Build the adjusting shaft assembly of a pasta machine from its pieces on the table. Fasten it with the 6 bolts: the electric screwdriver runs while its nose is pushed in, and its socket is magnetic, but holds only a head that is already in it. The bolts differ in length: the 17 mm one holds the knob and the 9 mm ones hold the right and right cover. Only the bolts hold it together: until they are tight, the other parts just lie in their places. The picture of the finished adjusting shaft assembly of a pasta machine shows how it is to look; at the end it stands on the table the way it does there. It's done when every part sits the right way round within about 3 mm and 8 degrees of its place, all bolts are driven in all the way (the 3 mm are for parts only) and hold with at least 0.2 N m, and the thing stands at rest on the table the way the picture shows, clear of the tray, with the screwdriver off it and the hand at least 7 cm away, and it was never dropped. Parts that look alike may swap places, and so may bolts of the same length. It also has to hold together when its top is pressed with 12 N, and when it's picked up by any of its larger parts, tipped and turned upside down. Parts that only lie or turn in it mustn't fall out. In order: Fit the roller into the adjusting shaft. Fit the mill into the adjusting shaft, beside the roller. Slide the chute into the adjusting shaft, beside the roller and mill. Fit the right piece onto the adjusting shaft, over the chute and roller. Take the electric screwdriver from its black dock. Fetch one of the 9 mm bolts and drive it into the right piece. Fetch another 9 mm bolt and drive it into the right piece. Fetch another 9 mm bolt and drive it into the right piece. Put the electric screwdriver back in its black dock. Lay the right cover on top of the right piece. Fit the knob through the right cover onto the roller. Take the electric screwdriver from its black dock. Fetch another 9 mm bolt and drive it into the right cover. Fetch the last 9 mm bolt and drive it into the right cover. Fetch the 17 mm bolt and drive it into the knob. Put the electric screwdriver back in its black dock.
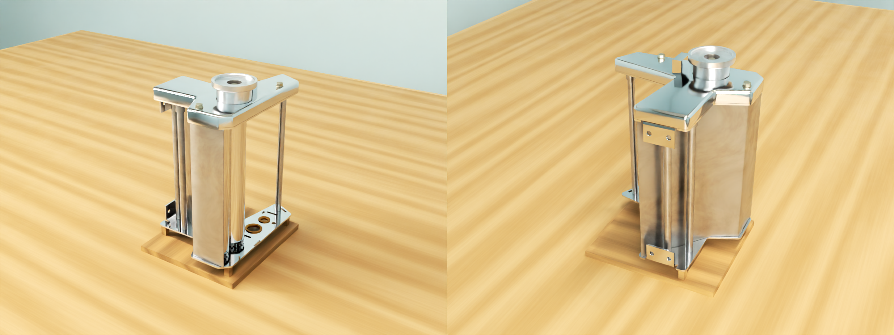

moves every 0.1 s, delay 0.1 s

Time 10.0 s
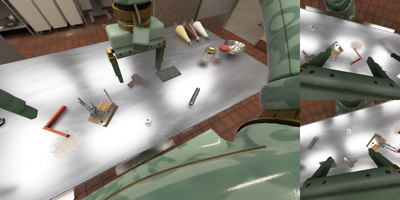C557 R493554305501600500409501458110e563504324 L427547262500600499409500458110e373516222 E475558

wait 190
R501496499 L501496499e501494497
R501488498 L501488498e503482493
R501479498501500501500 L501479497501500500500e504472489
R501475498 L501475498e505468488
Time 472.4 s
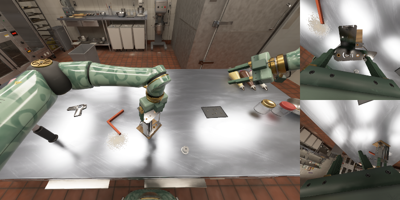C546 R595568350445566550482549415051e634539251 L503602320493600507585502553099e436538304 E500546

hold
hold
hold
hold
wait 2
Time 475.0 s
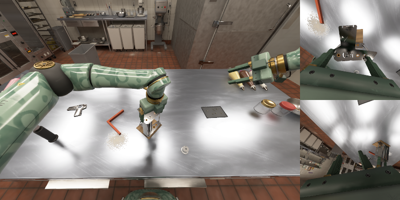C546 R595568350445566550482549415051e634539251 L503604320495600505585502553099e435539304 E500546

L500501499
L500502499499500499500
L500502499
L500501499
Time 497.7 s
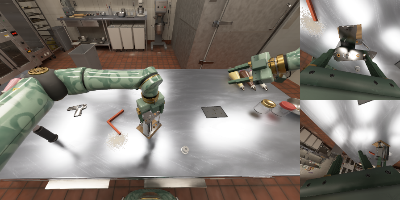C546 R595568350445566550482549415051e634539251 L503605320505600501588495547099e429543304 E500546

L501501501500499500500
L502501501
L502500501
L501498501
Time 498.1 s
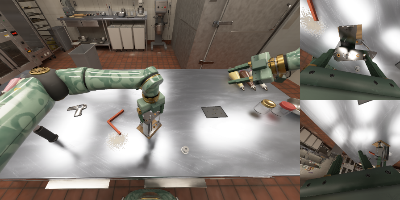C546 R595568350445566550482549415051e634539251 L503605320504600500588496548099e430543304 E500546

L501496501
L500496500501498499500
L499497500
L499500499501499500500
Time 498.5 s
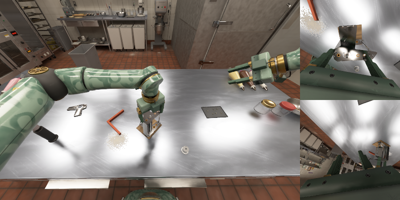C546 R595568350445566550482549415051e634539251 L503604320505600501587495550099e430543304 E500546

L499502499
L500503499
L499502500
hold
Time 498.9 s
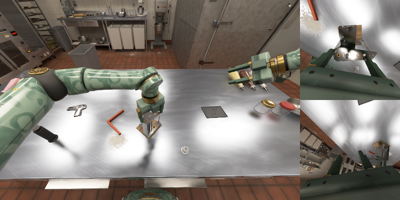C546 R595568350445566550482549415051e634539251 L503605320505600502587495550099e429543304 E500546

hold
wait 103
L500502501
L501501501
L501501502
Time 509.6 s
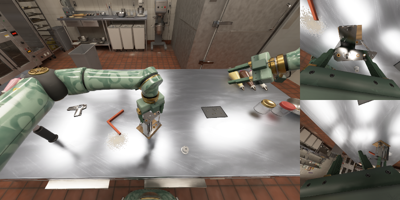C546 R595568350445566550482549415051e634539251 L503605320504600501587496550099e430543304 E500546

L501500502
L501498502
L501497501501499499500
L500497501501498499500
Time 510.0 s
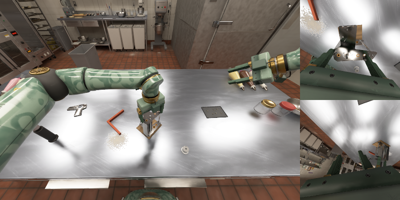C546 R595568350445566550482549415051e634539251 L503605320504600501586496550099e430543304 E500546

L499498500501497500500
L499500500
L499501500500499500500
L499502500
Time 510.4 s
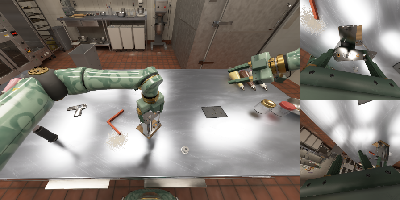C546 R595568350445566550482549415051e634539251 L502605320504600502585495553099e429543304 E500546

L499502500
hold
hold
hold
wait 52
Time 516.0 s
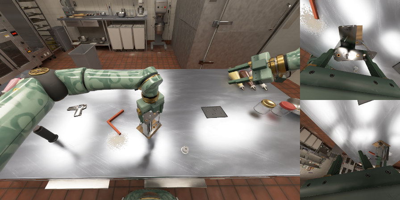C546 R595568350445566550482549415051e634539251 L502605320504600501585496553099e429543304 E500546

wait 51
L501501501
L501501502
hold
L501500502
L501497502
L501496501
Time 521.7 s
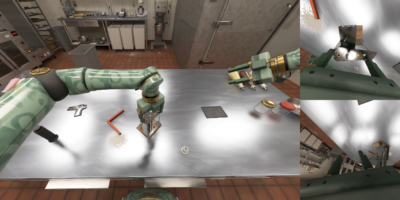C546 R595568350445566550482549415051e634539251 L503605320504600501585496553099e430543304 E500546

L500497500501498499500
L499499499501497500500
L499501500501498500500
L499502500
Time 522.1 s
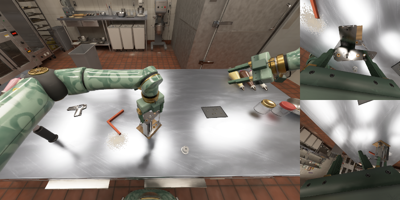C546 R595568350445566550482549415051e634539251 L503604320505600502583495555099e429543304 E500546

L499502499
L499502499
hold
hold
hold
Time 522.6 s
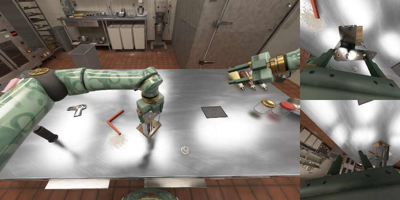C546 R595568350445566550482549415051e634539251 L502605320504600502583495555099e429543304 E500546

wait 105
L500502501
L501502502
hold
hold
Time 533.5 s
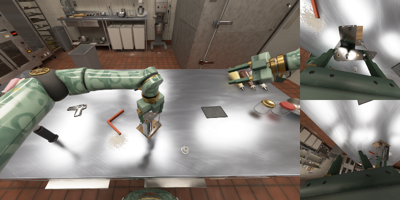C546 R595568350445566550482549415051e634539251 L503605320504600501583496555099e430543304 E500546

L501499502
L500497501
L500496501
L499497499
L499499499
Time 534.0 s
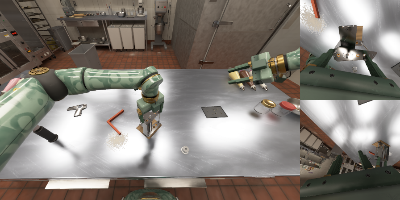C546 R595568350445566550482549415051e634539251 L503604320504600501583496556099e430543304 E500546

L500502499
L500503499
L500502500
hold
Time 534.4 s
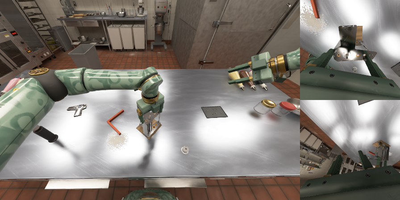C546 R595568350445566550482549415051e634539251 L503605320505600502583495555099e429543304 E500546

hold
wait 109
L500500500
L500497500
hold
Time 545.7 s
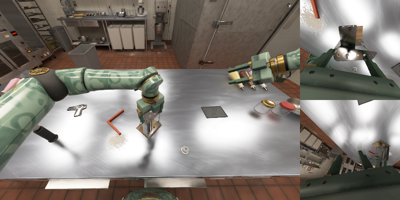C546 R595568350445566550482549415051e634539251 L502605320504600502583496555099e430543304 E500546

L500497500
L500499500
L500502500
L500503499
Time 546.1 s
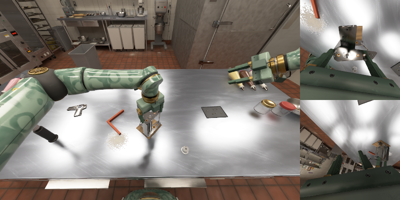C546 R595568350445566550482549415051e634539251 L503604320505600502583495555099e429543304 E500546

L500503499
hold
hold
hold
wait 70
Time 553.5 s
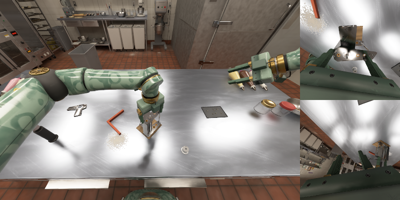C546 R595568350445566550482549415051e634539251 L502605320504600502583496555099e430543304 E500546

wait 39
L499501500
hold
L500498500
L500497500
L500497500
L500498500500499500500
L500501500
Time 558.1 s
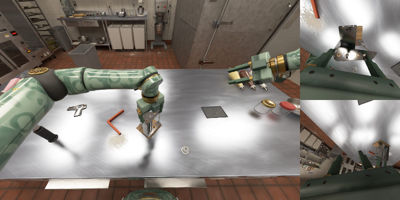C546 R595568350445566550482549415051e634539251 L503604320505600502583495555099e429543304 E500546

L500503500
L500503500
L500502500
hold
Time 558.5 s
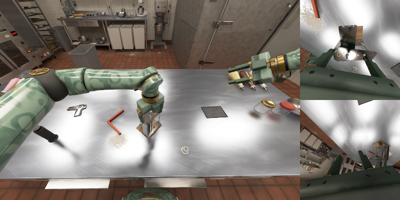C546 R595568350445566550482549415051e634539251 L503605320504600501583496556099e430543304 E500546

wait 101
L500501500
L500500500
L500497499
L500496499
hold
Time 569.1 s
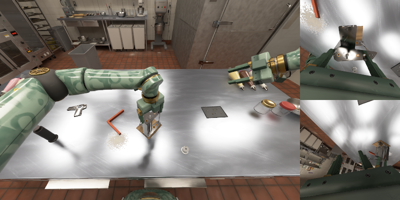C546 R595568350445566550482549415051e634539251 L503604320504600502583495556099e430543304 E500546

L500500500
L500502500
L500503500
L500502500
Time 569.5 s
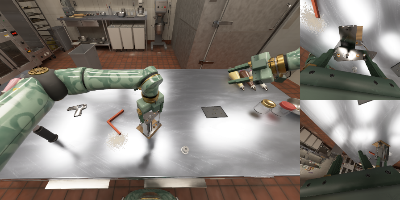C546 R595568350445566550482549415051e634539251 L503604320504600502583495556099e430543304 E500546

hold
L500501500
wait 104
L500501500501501500500
L500500500500502502500
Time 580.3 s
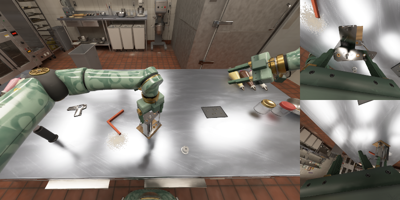C546 R595568350445566550482549415051e634539251 L503605320504600501583496556099e430543304 E500546

L500499500500503505500
L500497500500502504500
L500495500
L499495500
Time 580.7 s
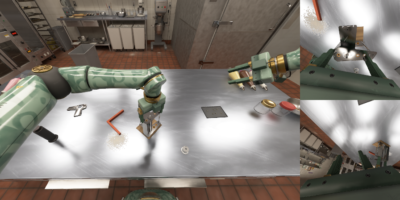C546 R595568350445566550482549415051e634539251 L502604320499600501584500553099e432542304 E500546

L499496500
L500496500
L500495500
L500494500
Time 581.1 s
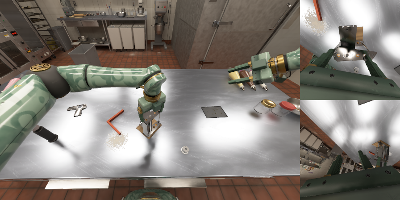C546 R595568350445566550482549415051e634539251 L503603320499600501584500554099e432541304 E500546

L500494500
L499493499
L499491498
L500490498
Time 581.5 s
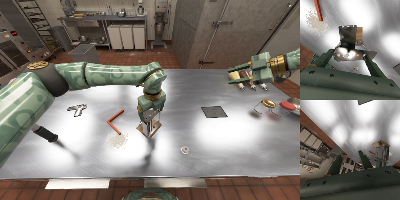C546 R595568350445566550482549415051e634539251 L502600320499600501585500553099e432539304 E500546

L500491499
hold
L500498500
hold
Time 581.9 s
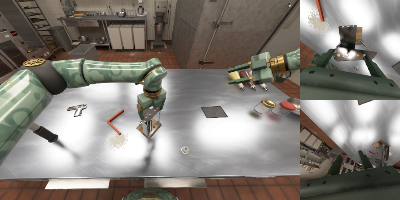C546 R595568350445566550482549415051e634539251 L502598320499600501584500554099e432537304 E500546

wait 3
L499499499
L493499493
L486499485
L480500479
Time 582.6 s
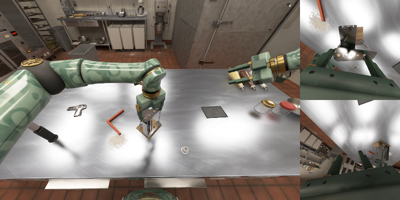C546 R595568350445566550482549415051e634539251 L501598318500600501584500553099e431537304 E500546

L476500476
L475501475
L476501474
L477501474
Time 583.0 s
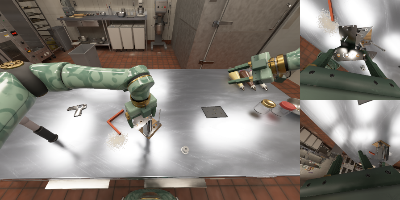C546 R595568350445566550482549415051e634539251 L491598308500600502584499554099e420538302 E500546

L479502476
L486507485
L494512494
L499514499
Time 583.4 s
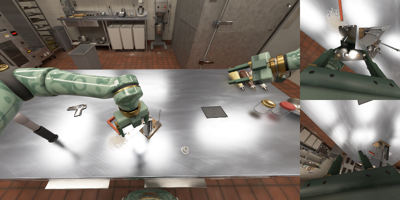C546 R595568350445566550482549415051e634539251 L484599301500600502585499553099e412539300 E500546

L500513500
L499509499
L499505499
hold
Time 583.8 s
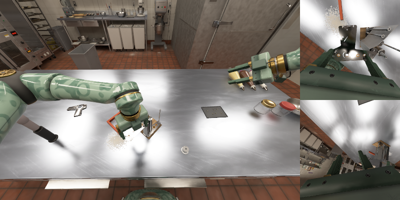C546 R595568350445566550482549415051e634539251 L484605301499600501584500554099e412542299 E500546

L500500500
hold
L500500500
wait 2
L500500500
hold
L500494500
L499487499
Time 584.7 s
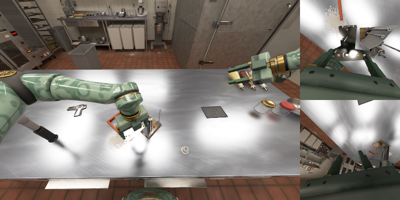C546 R595568350445566550482549415051e634539251 L484605301500600502585499553099e412543299 E500546

L500483500
L500484500
L500489500
hold
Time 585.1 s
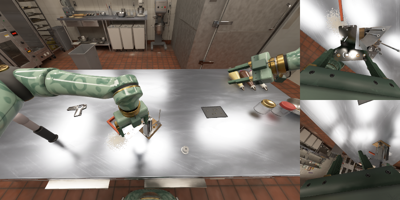C546 R595568350445566550482549415051e634539251 L484599301499600501585500553099e412539299 E500546

hold
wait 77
L498501502
L496503504
L497506503
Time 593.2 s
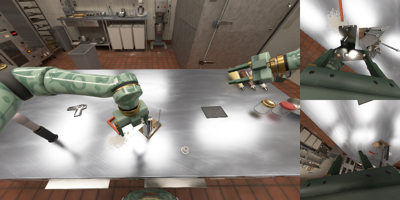C546 R595568350445566550482549415051e634539251 L483599301499600501585500553099e412539299 E500546

L499509501
L500511500
L500511500
L500509500
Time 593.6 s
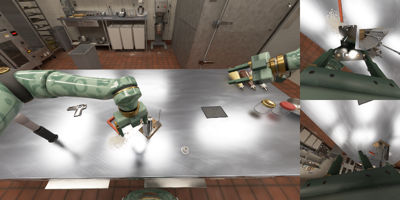C546 R595568350445566550482549415051e634539251 L483603302499600501584500554099e411541299 E500546

L500505500
hold
hold
L500500498
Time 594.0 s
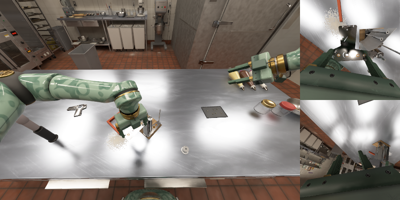C546 R595568350445566550482549415051e634539251 L483605302500600501584500553099e411542299 E500546

L501500497
L502500496
L502500496
L502500496
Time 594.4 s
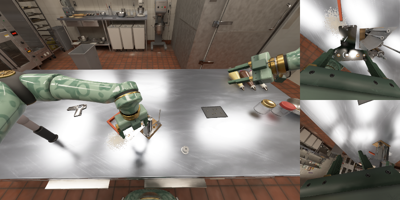C546 R595568350445566550482549415051e634539251 L483605301500600502584499554099e412543299 E500546

L501499497
L500494498
L500487499
L500482499
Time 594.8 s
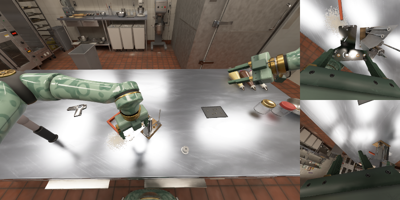C546 R595568350445566550482549415051e634539251 L484604301499600501584500553099e412542299 E500546

L500482499
L500488499
hold
hold
